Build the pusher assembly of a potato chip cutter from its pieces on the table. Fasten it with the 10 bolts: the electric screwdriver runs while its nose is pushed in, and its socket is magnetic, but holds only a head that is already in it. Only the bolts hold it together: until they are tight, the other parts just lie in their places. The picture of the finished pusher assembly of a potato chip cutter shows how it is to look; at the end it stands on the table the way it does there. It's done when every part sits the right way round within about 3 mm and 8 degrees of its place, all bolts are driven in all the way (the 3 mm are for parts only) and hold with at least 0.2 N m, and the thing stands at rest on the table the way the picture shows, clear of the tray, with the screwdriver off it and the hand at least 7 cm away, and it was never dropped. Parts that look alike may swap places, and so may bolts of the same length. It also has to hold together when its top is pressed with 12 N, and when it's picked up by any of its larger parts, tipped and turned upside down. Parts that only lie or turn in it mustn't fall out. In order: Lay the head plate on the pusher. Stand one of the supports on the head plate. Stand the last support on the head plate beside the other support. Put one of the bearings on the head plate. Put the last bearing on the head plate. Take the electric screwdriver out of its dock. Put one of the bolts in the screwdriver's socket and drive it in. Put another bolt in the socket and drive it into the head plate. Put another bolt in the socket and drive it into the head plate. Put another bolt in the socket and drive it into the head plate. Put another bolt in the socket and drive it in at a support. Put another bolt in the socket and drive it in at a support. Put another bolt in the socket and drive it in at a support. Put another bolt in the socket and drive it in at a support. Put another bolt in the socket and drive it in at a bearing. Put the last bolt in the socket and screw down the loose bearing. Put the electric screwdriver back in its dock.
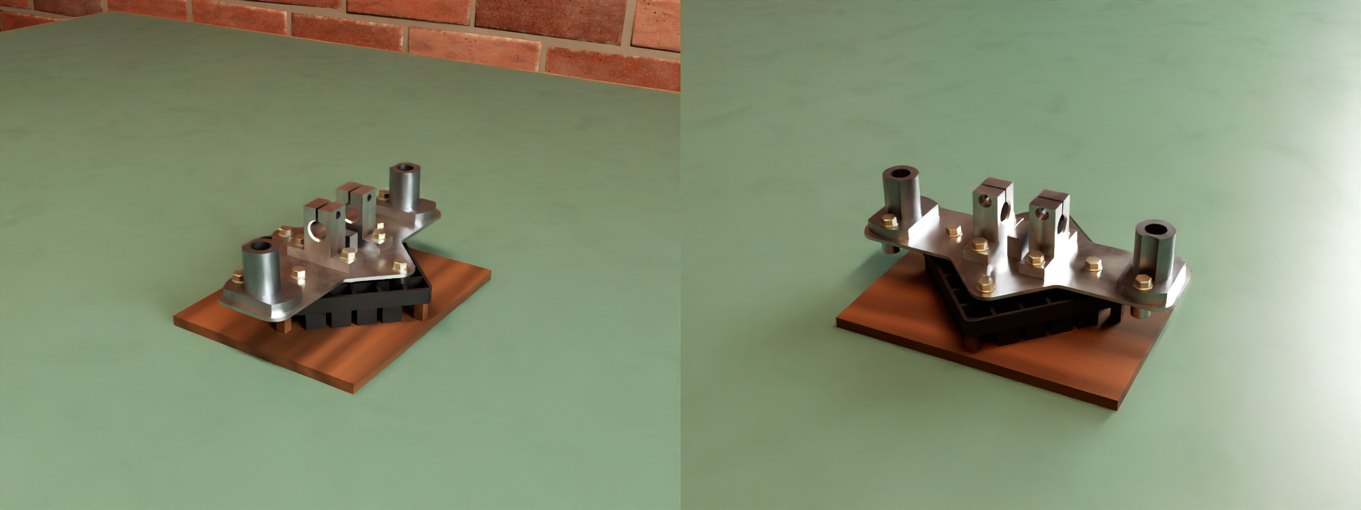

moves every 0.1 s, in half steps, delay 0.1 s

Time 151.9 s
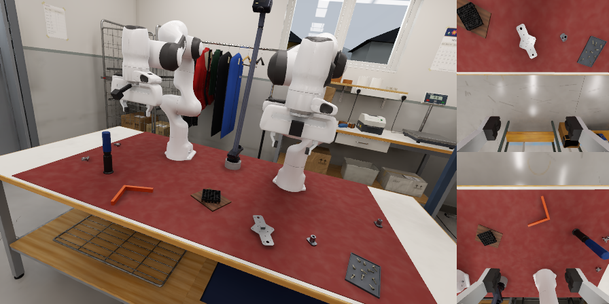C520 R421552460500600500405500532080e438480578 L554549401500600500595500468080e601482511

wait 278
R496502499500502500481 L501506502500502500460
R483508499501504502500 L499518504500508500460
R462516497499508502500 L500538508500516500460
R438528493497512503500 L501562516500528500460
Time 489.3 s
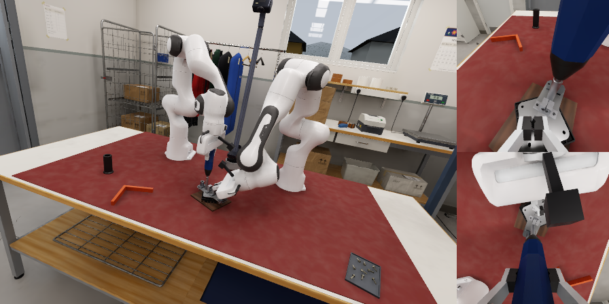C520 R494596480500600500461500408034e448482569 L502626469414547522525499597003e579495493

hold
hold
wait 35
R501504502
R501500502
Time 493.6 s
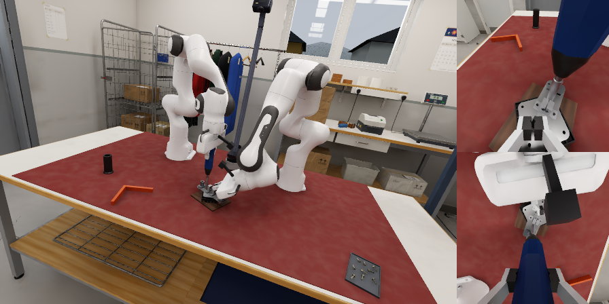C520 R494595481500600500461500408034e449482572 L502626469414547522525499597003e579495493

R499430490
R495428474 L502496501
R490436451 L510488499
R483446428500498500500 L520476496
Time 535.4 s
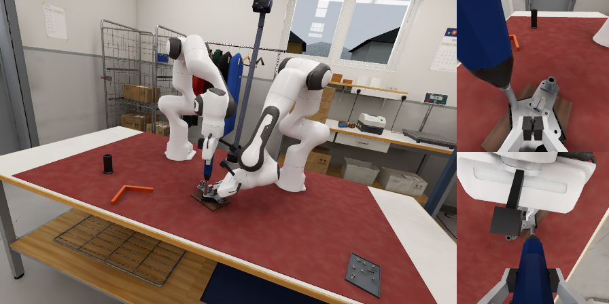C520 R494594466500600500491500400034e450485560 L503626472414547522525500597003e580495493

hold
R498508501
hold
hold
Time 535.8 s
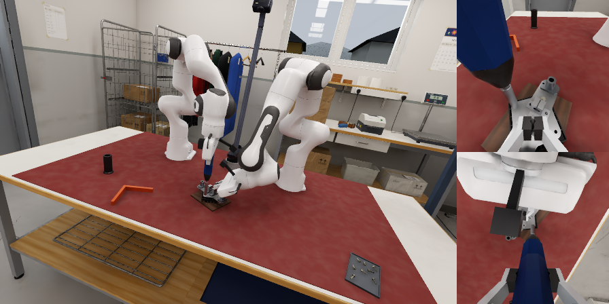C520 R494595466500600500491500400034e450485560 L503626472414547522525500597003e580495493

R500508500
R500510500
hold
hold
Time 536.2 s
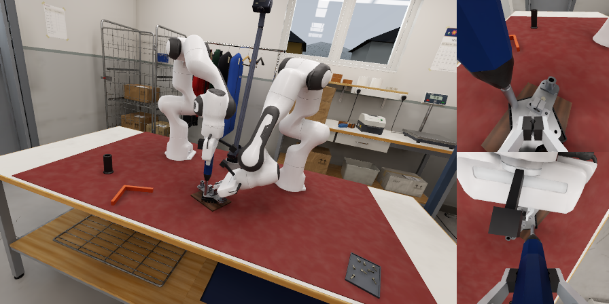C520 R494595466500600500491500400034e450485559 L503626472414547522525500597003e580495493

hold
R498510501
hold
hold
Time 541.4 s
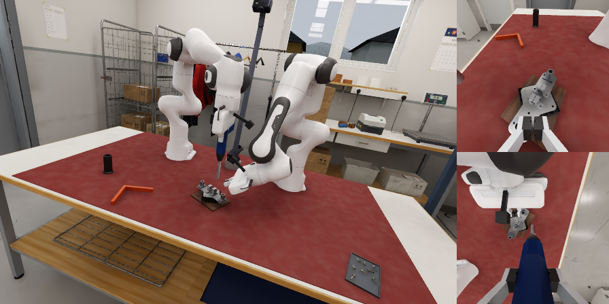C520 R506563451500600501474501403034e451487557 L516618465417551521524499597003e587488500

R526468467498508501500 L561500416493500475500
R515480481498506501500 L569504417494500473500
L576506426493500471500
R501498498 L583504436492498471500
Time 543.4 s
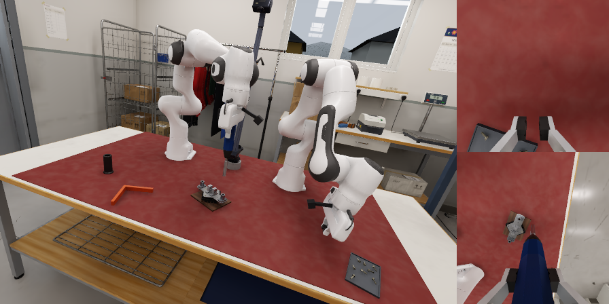C520 R511557445500600500468500405034e455491550 L606626413476597507522499597015e604491488

L595516439495498483500
L595516439494498485500
L593518441494498485500
L590518444495498485500
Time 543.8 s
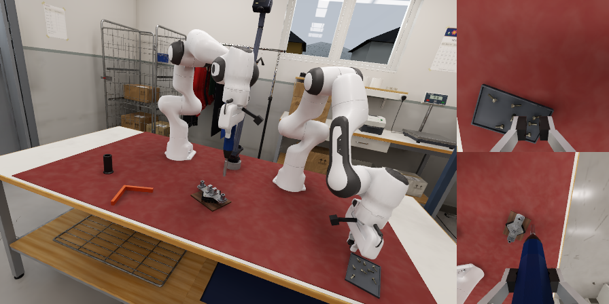C520 R511557445500600500468500405034e455491550 L628630399488599504522499598015e605498479

L578516448495500485500
L565514458494500487500
L545510470495500491500
L525504480
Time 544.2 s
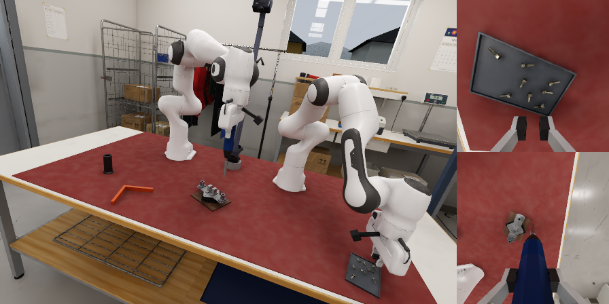C520 R511557445500600500468500405034e455491550 L644633389498600501521499598015e608506470

L510500491
hold
L498500501499500498500
hold
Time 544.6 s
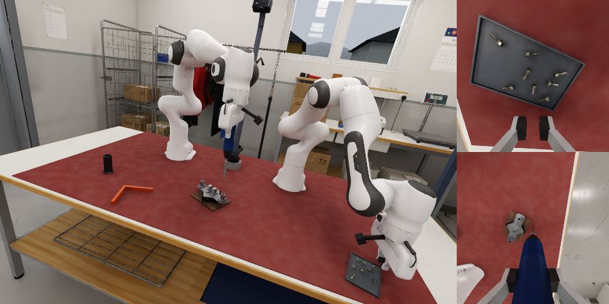C520 R511557445500600500468500405034e455491550 L647633388499600501521500598015e608508469

L500500500
hold
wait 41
L498504501500500500494
L494512502500504500500
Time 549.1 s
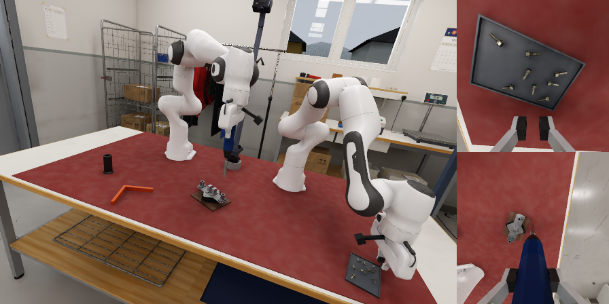C520 R511557445500600500468500405034e455491550 L647633388500600500521500598015e608508469

L490522503500508500500
L487530504500512500500
L486532502500512500500
L490528501500508500500
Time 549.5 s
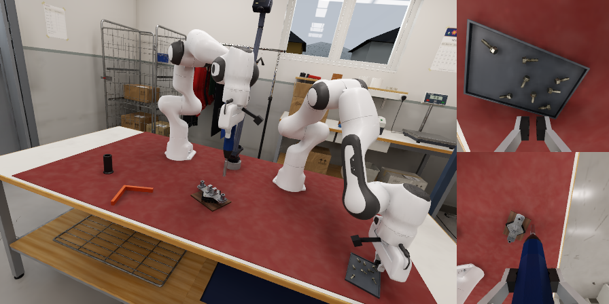C520 R511557445500600500468500405034e455491550 L645636388500600501525500597008e608510467

L496520501500504500500
L500512500
L500510500
L500508500
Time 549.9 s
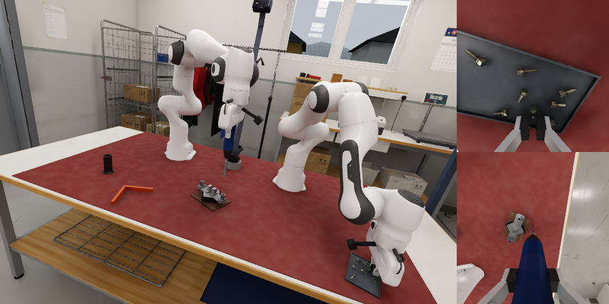C520 R511557445500600500468500405034e455491550 L644642388500600501530499595008e608512465

L500506500
L499504498
hold
L500502500
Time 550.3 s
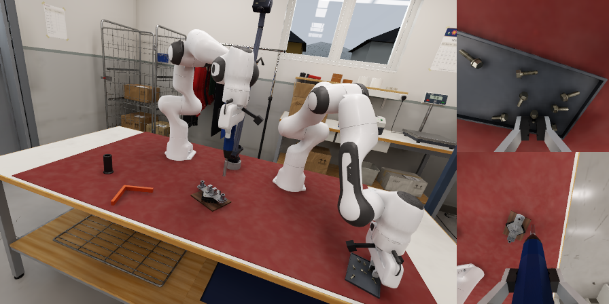C520 R511557445500600500468500405034e455491550 L643643388500600501531499595008e608513465

hold
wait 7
L500500500500500500492
hold
hold
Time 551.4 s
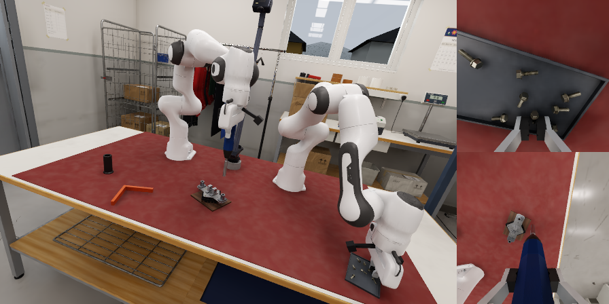C520 R511557445500600500468500405034e455491550 L643644388500600501530499595006e608513464

hold
hold
hold
hold
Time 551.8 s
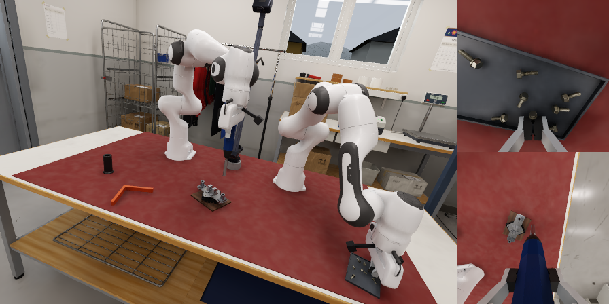C520 R511557445500600500468500405034e455491550 L643644388500600501530499595002e608513464

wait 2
L500496500
L501492502
L501474502
L501458502
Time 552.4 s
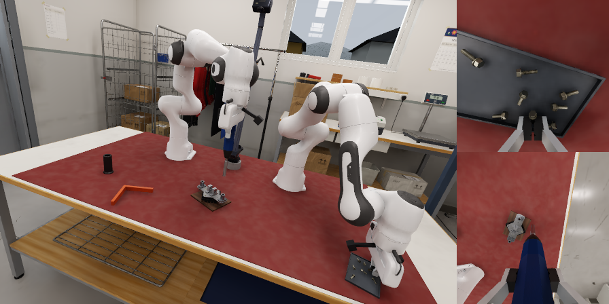C520 R511557445500600500468500405034e455491550 L644642388500600501530499595002e608513465

L499452498
L498462501
L498478501
hold
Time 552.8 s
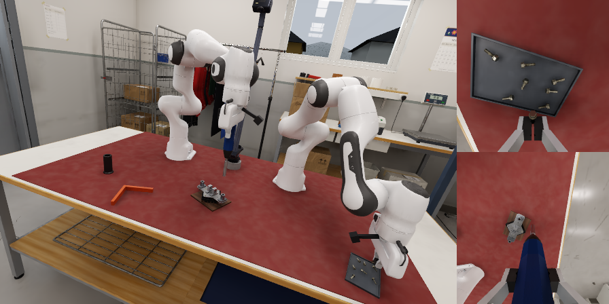C520 R511557445500600500468500405034e455491550 L643634388500600500530500595002e608507469

hold
hold
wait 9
L496500501
L485496506501502504500
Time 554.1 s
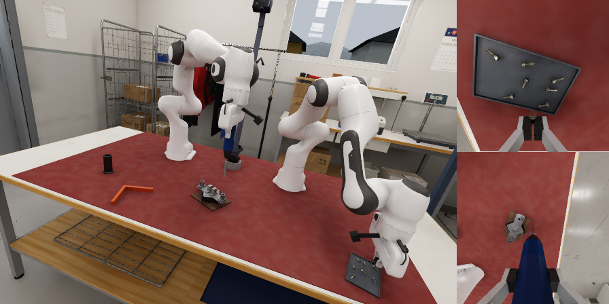C520 R511557445500600500468500405034e455491550 L643633388500600501530499595002e608507469

L469492513505502509500
L444486523509504516500
L424484531513504521500
L411480539516506525500
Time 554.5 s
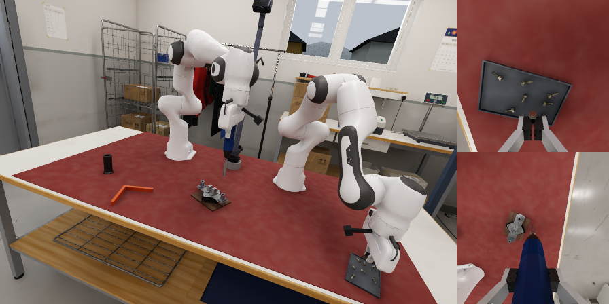C520 R511557445500600501468500405034e455491550 L634631392492600505533498594002e607505472

L406478542517506528500
L402476541517506528500
L402476541517506528500
L400474542517506530500
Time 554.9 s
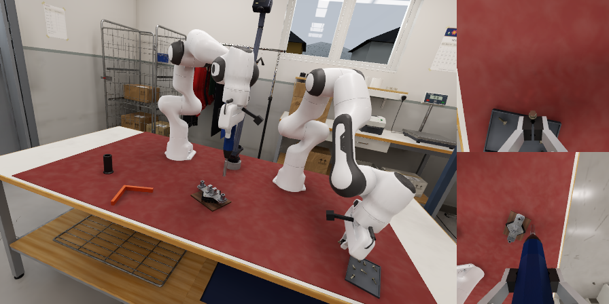C520 R511557445500600500468500405034e455491550 L614627400473595516537495593002e607499477

L402474543515506531500
L402474541515506531500
L402476541515504531500
L402476543515504531500
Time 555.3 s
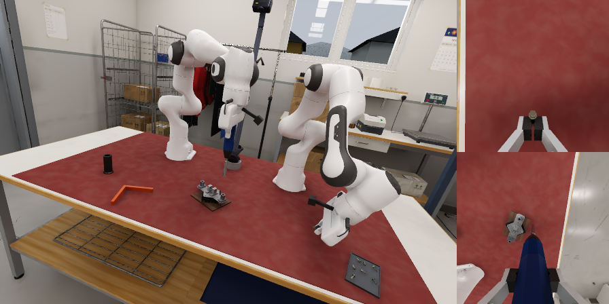C520 R511557445500600500468500405034e455491550 L593622409455585527542493590002e606496481

L403478545515504531500
L400480542515504531500
L397484541516504533500
L397488541516504533500
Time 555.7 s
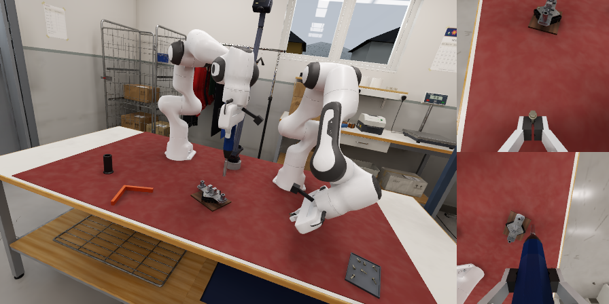C520 R511557445500600500468500405034e455491550 L572617418439570537546494588002e604495483

L397492541515502531500
L396496543513502531500
L397498547515502531500
L399496546516502533500
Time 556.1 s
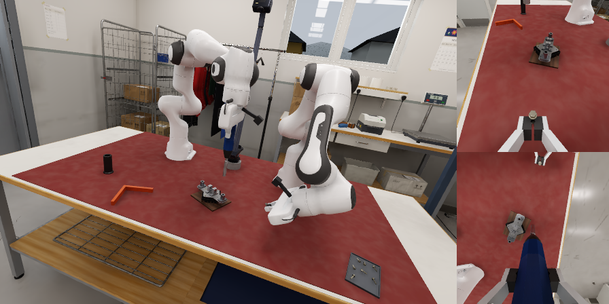C520 R511557445500600500468500405034e455491550 L550616426426551545550496587002e602497480

L398496544515500531500
R500500500e507500504 L402496543513500531500
R500502500 L406496542512500528500
R501510502 L414496542511500522500
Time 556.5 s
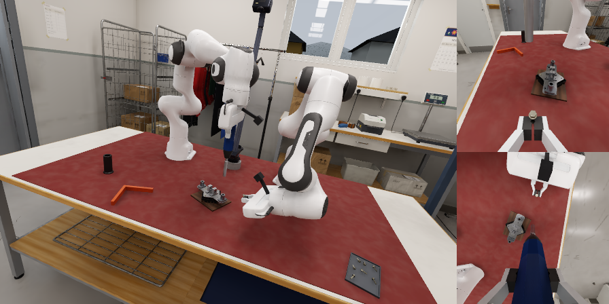C520 R511557445500600500468500405034e455491550 L532615434419531549551498586002e598502476

R499520502 L422496540507500517500
R499528502 L437496535505498511500e475506499
R498528501 L454498528
R500520500 L468500520
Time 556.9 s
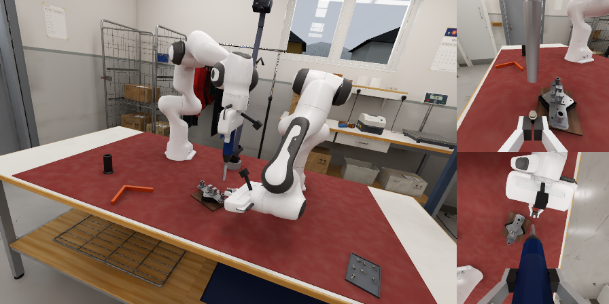C520 R511562445499600500468500405034e456491550 L514614443415517550551500586002e593505474

R500512500 L481500512
hold
L498500501
hold
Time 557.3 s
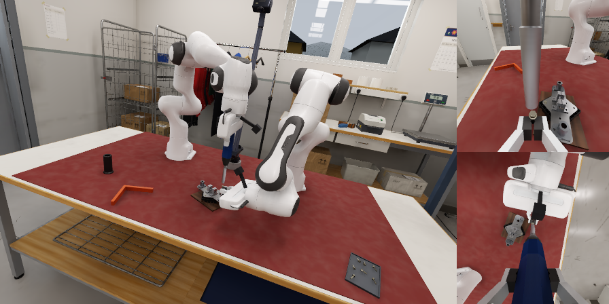C520 R511565445500600500468500405034e456491549 L511614445415517550551500586002e591505474

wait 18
R500502500
R502506501
R502510501
R502512501
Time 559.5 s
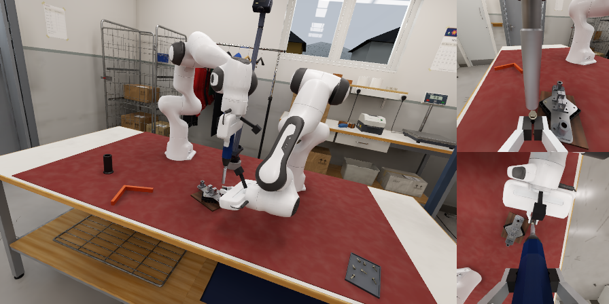C520 R511566445500600500468500405034e456491549 L511614445415517550551500586002e591505474

R500514500
R500512500
R500510500
R500510500
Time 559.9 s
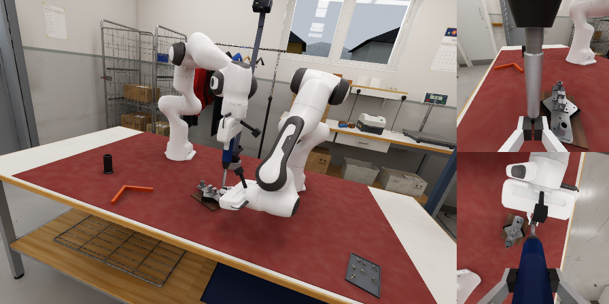C520 R511568445500600500468500405034e456492549 L511614445415518550551500586002e591505474

R500510500
R500512500
R500508500
hold
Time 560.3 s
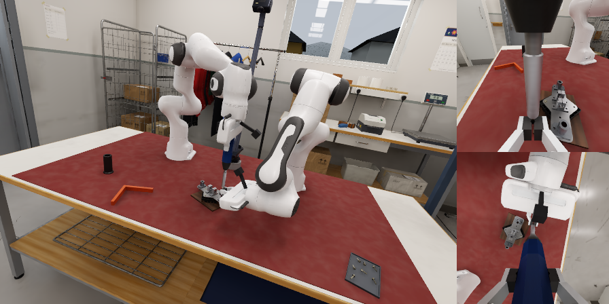C520 R511570445500600500468500405034e456492548 L511614445415518550551499586002e591505474

R500500500
R500498500
hold
hold
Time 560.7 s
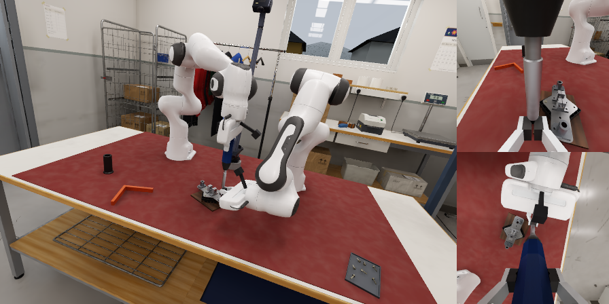C520 R511570445499600501468500405034e456492548 L511614445415518550551500586002e591505474

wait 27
L500498500500500500515
L500498500500500500512
hold
hold
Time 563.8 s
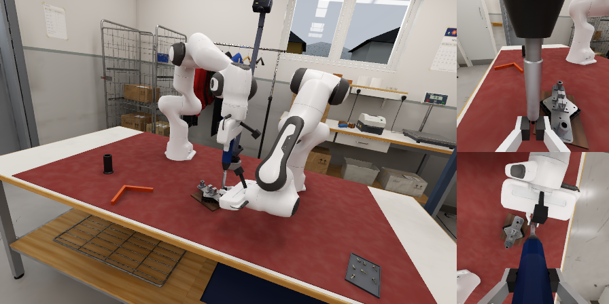C520 R511570445499600501468500405034e456492548 L511614445415518550551500586013e591505474

hold
hold
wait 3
R499496502
R495496506 L502502499
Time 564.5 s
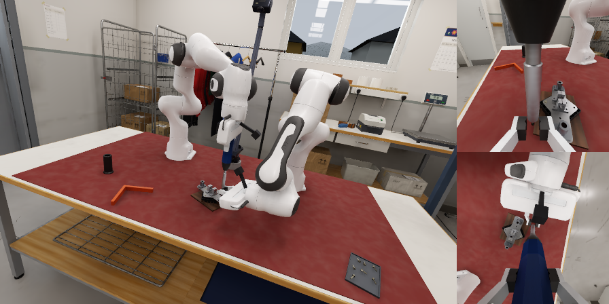C520 R511570445500600500468500405034e456492548 L511614445415518550551500586014e591505474

R489496512499502498500 L509502495500502500500
R484500523500506500500 L520504496500506500500
R483506541500512500500 L531508507498512499500
R488514558500518500500 L532516524497520497492
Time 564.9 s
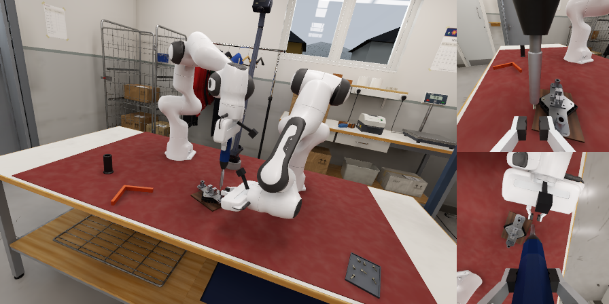C520 R509570449500600500465500406034e455490551 L514615445417518553553500585014e592505474

R494520571500524500500 L526522540497526497500
R500526571500526500500 L515528550499526498500
R502534558500522500500 L495530554499520498500
R501540539502514499500 L481530549500512500500
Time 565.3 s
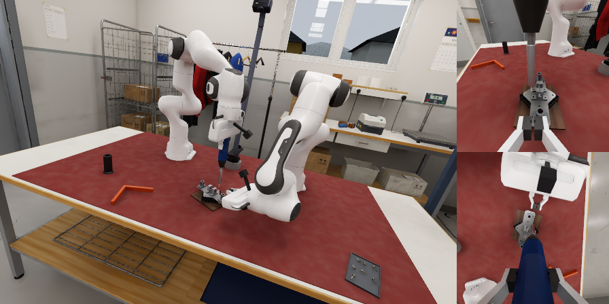C520 R508576463500600499449500414034e452485561 L518619454427520566567500574003e591507473

R501544518502508499500 L477524536
R502542506 L481520522
R501540502 L487512512
R500532500 L493506506
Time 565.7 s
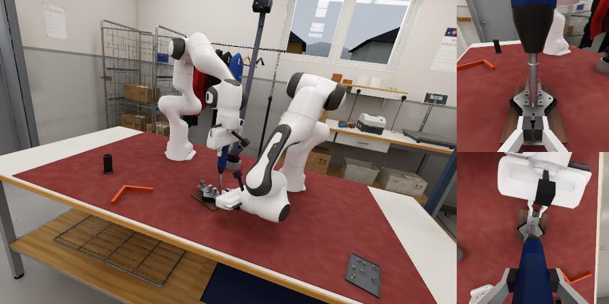C520 R508585466501600500445500417034e452485561 L514624461430520568570500572003e588509471

R498524501
R499514502
R501504502 L500500500
hold
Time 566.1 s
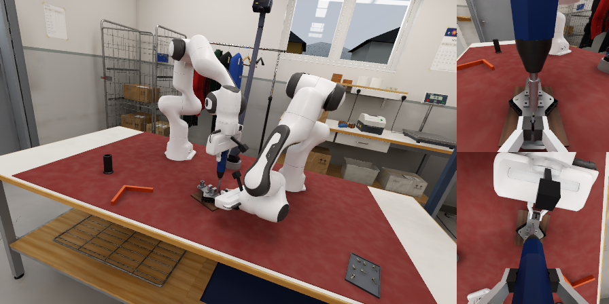C520 R508590467501600500445500417034e453486559 L513625461430520568570500572003e587510471

hold
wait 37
R498500501 L500502500
R498504501 L500504500
R500508500 L500506500
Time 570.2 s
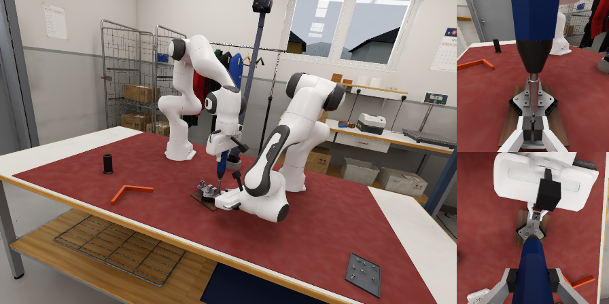C520 R508590467501600500445500417034e453486559 L513625461430520568569500572003e587510471

R500508500 L500506500
R500506500 L500506500
R500502500 L500506500
hold
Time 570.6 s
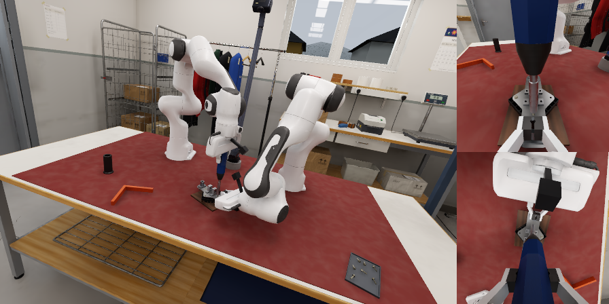C520 R508592467501600500445500417034e454486558 L513626461430520568569500572003e587511470

L500504500
hold
hold
L501504502499500498500
hold
hold
L500504500
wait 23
R500498500
R500500500
R500504500
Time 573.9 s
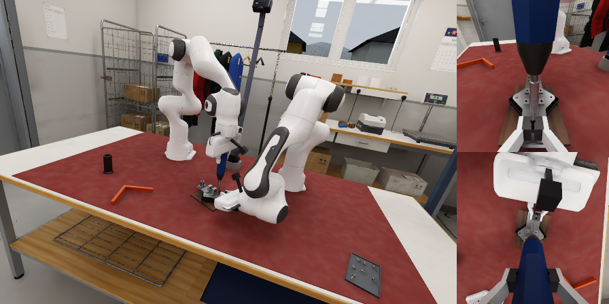C520 R508592467501600500445500417034e454487558 L513627461430520568570500572003e587511470

R500506500
R500508500
R500508500
R500508500
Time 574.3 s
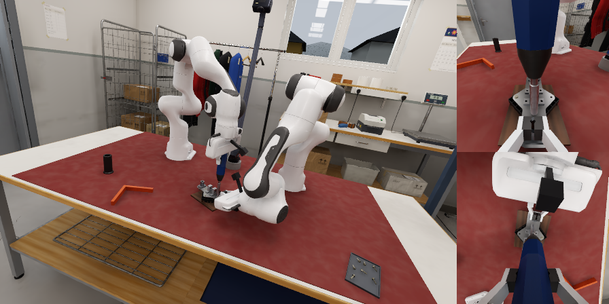C520 R508594467501600500445500417034e454487557 L513627461430520568570500572003e587511470

R500510500
R500510500
hold
hold
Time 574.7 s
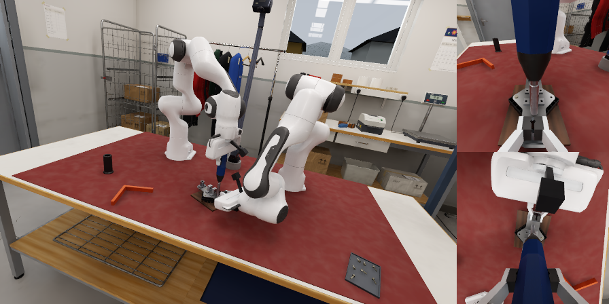C520 R508594467500600500445500417034e454487557 L513627461430520568570500572003e587511470

R498508501
hold
hold
R500508500
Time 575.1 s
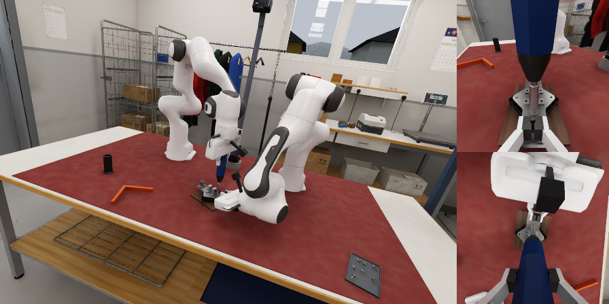C520 R508595467501600500445501417034e454487557 L513627461430520568570500572003e587511470

R500510500
hold
hold
R499508502
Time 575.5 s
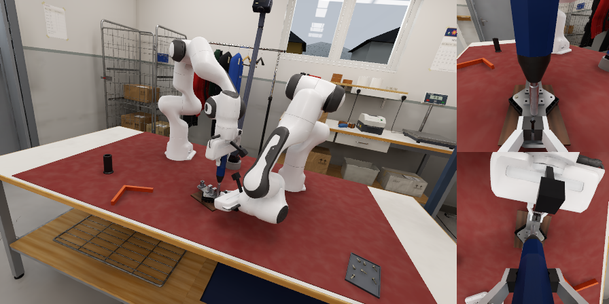C520 R508595466501600501445501417034e454487556 L513627461430520568570500572003e587511470

hold
hold
R501510502
hold
